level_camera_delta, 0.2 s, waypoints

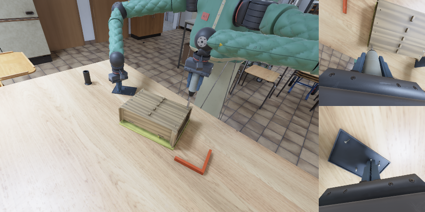R -209 606 894, 0 100 0, -74 0 -67, 2. L 194 381 637, -1 100 -1, -88 0 47, 37. Base. Camera 621, 6 63 78, 100 -9 0

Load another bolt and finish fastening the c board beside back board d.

R500500500500500500498 L501501500499500500490 B500500500
